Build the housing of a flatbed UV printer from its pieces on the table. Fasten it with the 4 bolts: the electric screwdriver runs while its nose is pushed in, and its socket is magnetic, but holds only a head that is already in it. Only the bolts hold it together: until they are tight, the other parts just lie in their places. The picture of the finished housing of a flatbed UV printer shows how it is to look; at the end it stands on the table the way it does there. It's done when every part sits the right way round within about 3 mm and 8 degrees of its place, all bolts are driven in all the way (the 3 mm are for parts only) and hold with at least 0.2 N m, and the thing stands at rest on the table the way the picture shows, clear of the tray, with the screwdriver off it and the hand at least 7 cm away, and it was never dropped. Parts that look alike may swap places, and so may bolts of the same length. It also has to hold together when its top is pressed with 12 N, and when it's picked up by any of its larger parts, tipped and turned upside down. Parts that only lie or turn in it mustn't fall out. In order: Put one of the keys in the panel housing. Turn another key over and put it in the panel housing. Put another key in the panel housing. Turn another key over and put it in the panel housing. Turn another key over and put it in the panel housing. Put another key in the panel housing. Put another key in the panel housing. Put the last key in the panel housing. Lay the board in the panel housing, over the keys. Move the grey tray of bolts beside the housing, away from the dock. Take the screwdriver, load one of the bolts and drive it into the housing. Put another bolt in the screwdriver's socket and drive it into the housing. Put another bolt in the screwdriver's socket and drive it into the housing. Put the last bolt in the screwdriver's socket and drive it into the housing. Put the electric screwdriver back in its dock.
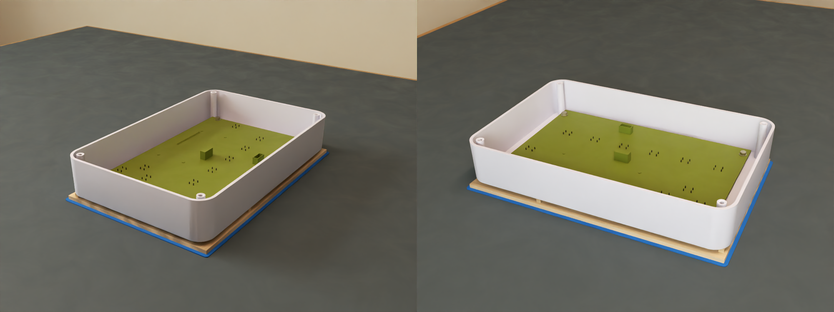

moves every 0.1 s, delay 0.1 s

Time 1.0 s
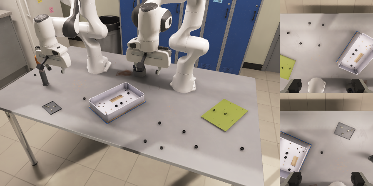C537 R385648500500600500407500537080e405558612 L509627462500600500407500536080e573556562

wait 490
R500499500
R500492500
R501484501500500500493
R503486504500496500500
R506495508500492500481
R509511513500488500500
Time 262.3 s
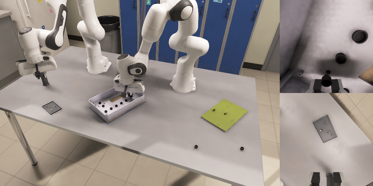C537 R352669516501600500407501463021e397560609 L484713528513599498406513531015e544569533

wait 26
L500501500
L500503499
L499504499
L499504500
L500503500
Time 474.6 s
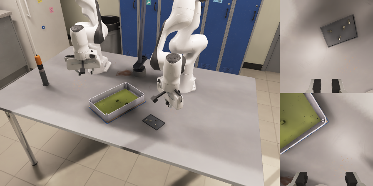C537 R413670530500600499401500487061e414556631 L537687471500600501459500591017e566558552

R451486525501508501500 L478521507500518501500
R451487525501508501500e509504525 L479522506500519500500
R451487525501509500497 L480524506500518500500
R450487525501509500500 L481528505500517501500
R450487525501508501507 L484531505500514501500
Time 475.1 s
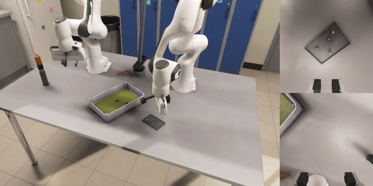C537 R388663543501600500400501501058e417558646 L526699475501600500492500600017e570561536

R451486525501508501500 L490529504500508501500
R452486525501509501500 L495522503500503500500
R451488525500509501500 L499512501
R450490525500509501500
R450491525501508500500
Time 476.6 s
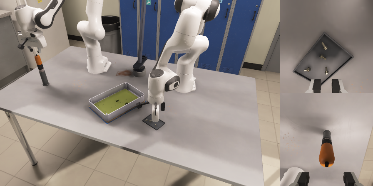C537 R323656577501600500407501537055e411557642 L521711477500600500506500600017e570569522

hold
hold
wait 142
L500503500500499500495
L500509500500496500500
L499515500500495500492
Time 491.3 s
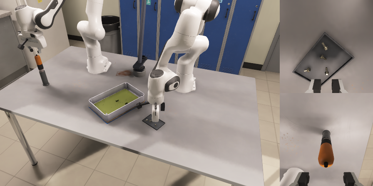C537 R323656577500600500407500537055e411557642 L521712477500600500505500600017e569569521

L499516499500495500500
L499514499500496500500
L500511500
L500507501
L501504500
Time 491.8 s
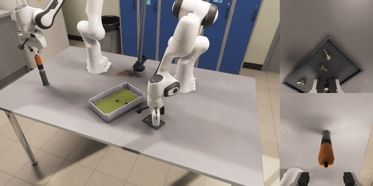C537 R323656577500600500407500537055e411557642 L521719477500600500498500600008e566574515

L500502499
L500502499
hold
L500501500
L500501500
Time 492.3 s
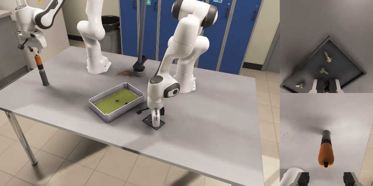C537 R323656577500600500407500537055e411557642 L521720477500600500498500600008e566575514

L500501501500500500492
hold
L500500500
hold
hold
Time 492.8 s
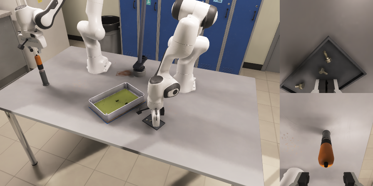C537 R323656577500600500407500537055e411557642 L521720477500600500498500600003e566575514

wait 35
R500507499
R500516499
R501524500
R501525500
R500523500
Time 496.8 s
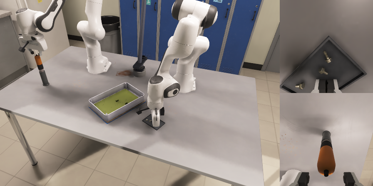C537 R323661577500600500407500537055e409556639 L521720477500600500498500600003e566575514

R500519500
R500512501
R500507501
R500503500
hold
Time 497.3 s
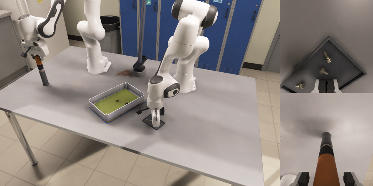C537 R323670577500600500407500537055e405556635 L521720477500600500498500600003e566575514

hold
R500500500500500500460
R500500500500500500460
R500500500500500500460
R500500500500500500460
R500500500500500500464
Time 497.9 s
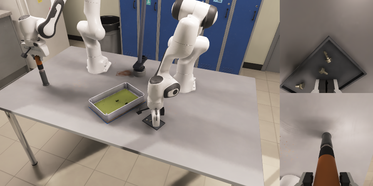C537 R323670577500600500407500537036e404556635 L521720477500600500498500600003e566575514

hold
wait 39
R500497501 L500498500
R500486501 L500489500501499500500
R501472501 L500481500503497500500
R501458500 L499482501506492500500
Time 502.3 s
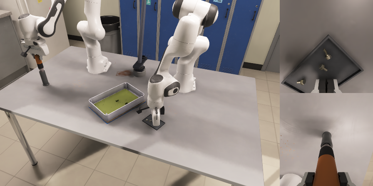C537 R323667577500600500407500537037e406556636 L521717477500600501497499600003e567574515

R501450499 L499488504510487499500
R500447499 L499491504512485499500
R499451499 L499491503512485498500
R499462499 L498491503512485498500
R499473497 L498491504512485498500e508501498
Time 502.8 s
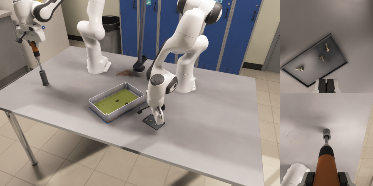C537 R324643577500600500407500537037e415558646 L520711478500598520473481594003e572571518

R498482488 L499492503511485497500
R498487476 L500493503511484497500
R503491462 L499493502511484496500
R510492453 L499493502511484496500
R517492450 L498492503511485496500
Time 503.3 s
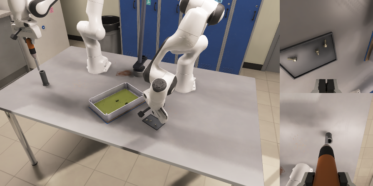C537 R324636565501600500407500537037e413557643 L520707480496592538446466577003e575571518

R521491453 L498492504511485496500
R527490455 L497492504510484496500
R532491457 L498492503510484496500
R535492459 L498492502510484496500
R537492461 L498492503510484495500
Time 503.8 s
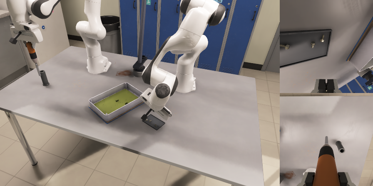C537 R338632541500600501407500537037e409556635 L518703482489584553424459550003e576571517

R539493463 L498492504510484495500
R541493464 L498493504510484496500
R542493466 L498493504510484496500
R543493467 L497493504510484496500
R544492468 L497492504509484496500
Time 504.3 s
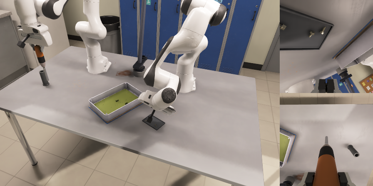C537 R359628522500600501407500537037e409556630 L517699484479575563410460517003e577572517

R545493470 L497492503509484496500
R546493472 L497492503509484496500
R546493474 L497492504510484496500
R547492476 L497492505510484497500e506499502
R547492477 L497492504510484497500
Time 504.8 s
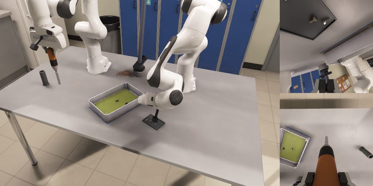C537 R383625507500600501407500537037e409556623 L515695486464566566407467483003e578571518

R549494477 L496492504510483498500
R550496477 L496492503510483498500
R550496479 L497492503510484499500
R549496481 L496492503511484500500
R550495483 L496493504511484501500
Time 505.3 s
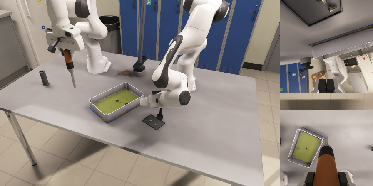C537 R409623495500600501407500537037e410557615 L514690488447556564416477450003e580569520

R551496485 L496493504511484501500
R552496488 L496492504511484501500
R552496489 L495492503511485502500
R553495489 L495493503511485504500
R553496489 L495494504512485505500
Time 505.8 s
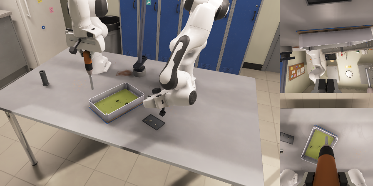C537 R437621488500600501407500537037e412560606 L511686490428542555435488425003e581568523

R553496491 L494493505512485505500
R553496495 L493493505511487505500
R553496498 L490495506508491505500
R553497500 L490497506506494504500
R553498501 L493499504
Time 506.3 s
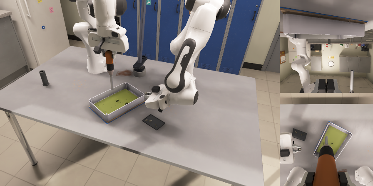C537 R464619485500600501407500537037e415564596 L507683492414526544454499411003e583567524

R554499503
R553501506
R552503510
R549504515
R543505516
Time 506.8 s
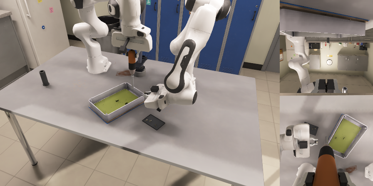C537 R492620488500600501407500537037e423570587 L506683493413525543456500410003e583568523

R532506512
R522505506 L500500501
R510503502
R504500501
hold
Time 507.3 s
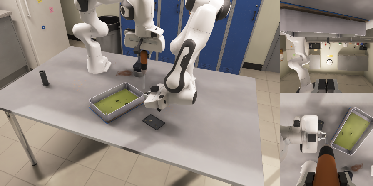C537 R505623493500600500407500537037e428573585 L506683493413525543456500410003e583568523

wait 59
R500499500
R502504501
R504510502
R504512502
R502510500
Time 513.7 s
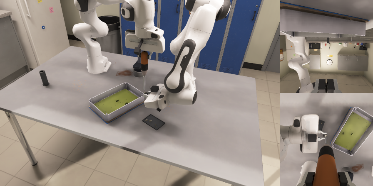C537 R506625493500600501407500537037e428573585 L506683493413525543456500410003e583568523

R500507500
R500506500 L500499500
R500504500
R500503500
R500503500
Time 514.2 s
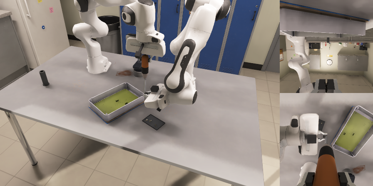C537 R506630493500600500407500537037e428573585 L506683493413525543456500410003e583567523

R500504500
R500504500
hold
R500504500
hold
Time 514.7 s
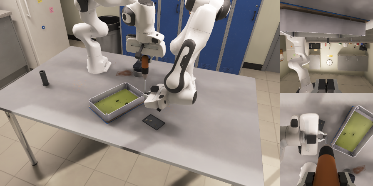C537 R506630493500600500407500537037e428573585 L506683493413525543456500410003e583568523

hold
R499504500
hold
hold
hold
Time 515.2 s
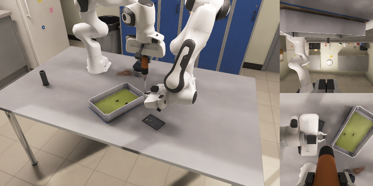C537 R506631493500600500407500537037e428573585 L506683493413525543455500410002e583568523

hold
R500503501
hold
R500501500
R500500500
hold
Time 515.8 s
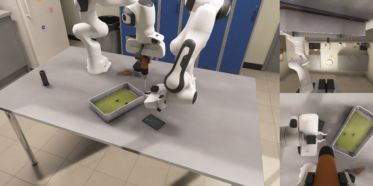C537 R506631493500600500407500537037e428573585 L506683493413525543456500410003e583568523

hold
R501501500
hold
hold
hold
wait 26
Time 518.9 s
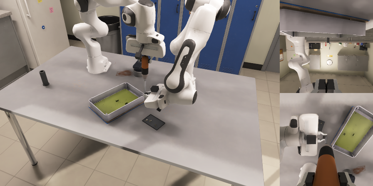C537 R506631493500600500407500537037e428573585 L506683493413525543456500410003e583568523

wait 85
L500500500500500500515
L500500500500500500513
hold
L500499500
R500496500 L504498497
R500488503 L513496493
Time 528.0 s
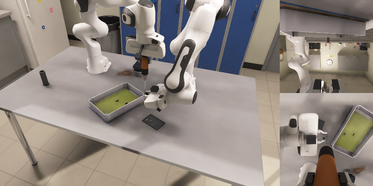C537 R506632493500600501407500537037e428573584 L506683493413525543455500410016e583568523

R498487508 L519494487499501497500
R496493517 L519493483497505492500
R493503526 L515494481494508488500
R491512535 L513495482493510486500
R488518538 L511495482492510486500
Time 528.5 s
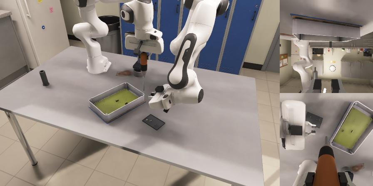C537 R504630502501600500407500537037e426568591 L514680486421538548449501414016e582565528

R487522539 L509495481491510486500
R488525537 L508494480490510487500
R489530534 L508493480490510487500
R491535528 L509494480490509487500
R495537518 L508494480489509488500
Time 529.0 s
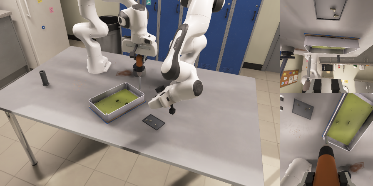C537 R498644521501600500407501537037e423560608 L520677475442563552435502424016e578563532

R497533508 L508495479488509488500
R499524503 L509495479487509489500
R500514501 L509495479487509489500
R501505500 L509495479487509490500
L508495480487509490500
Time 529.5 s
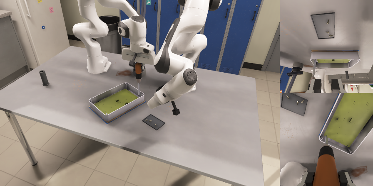C537 R497658524500600500407500537037e423561607 L524674464465583544423501436016e575562534

L509495480486509490500
R500499500 L508495480485508491500
L508495480485508491500
L509495481485508491500
L509495481485508492500
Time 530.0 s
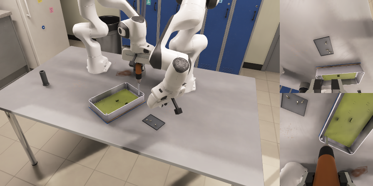C537 R497658524500600500407500537037e423561606 L529672454485596525414500448016e572561537

L511496481485508492500
L514496480484507492500
L516497483487506494500
L516498487492503497500
L514499492497501499500
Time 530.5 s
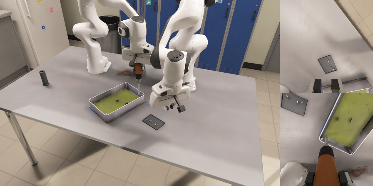C537 R497658524500600501407500537037e423561606 L536670444499600502409500460016e571560541

L508500496
L502500499
hold
hold
hold
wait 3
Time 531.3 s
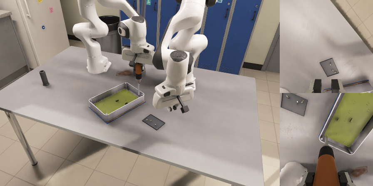C537 R497658524500600501407500537037e423561606 L539669443500600500408500460016e572560540

hold
hold
hold
hold
hold
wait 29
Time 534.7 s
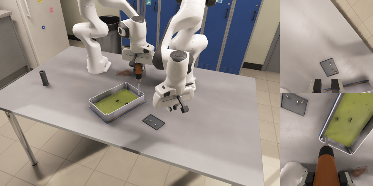C537 R497658524500600501407500537037e423561606 L539669443500600500408500460016e572560540

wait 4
R500500500
R499504501
R499507501
R499507501
R500505501
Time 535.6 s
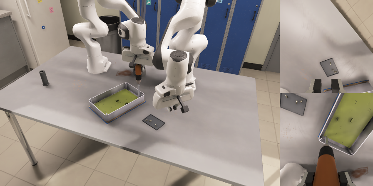C537 R497660525500600501407500537037e423561606 L539669443500600500408500460016e572560540

R500504500
R500503500
R500502500
R500501500
R499501500
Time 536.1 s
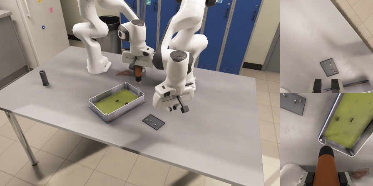C537 R497663525500600500407500537037e423562605 L539669443500600500408500460016e572560540

R499501500
R500501500
R501502500
R501503500
R500503500500500499500
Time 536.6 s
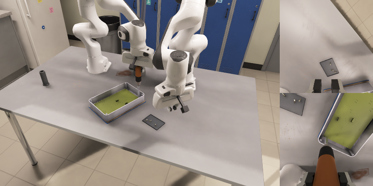C537 R497663525500600501407500537037e423562604 L539669443500600500408500460016e572560540

R500502500
hold
hold
hold
hold
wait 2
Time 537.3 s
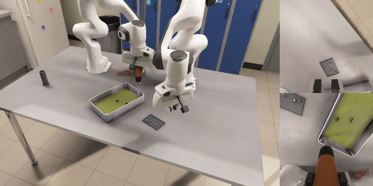C537 R497663525500600501407500537037e423562604 L539669443500600500408500460016e572560540

hold
hold
hold
hold
hold
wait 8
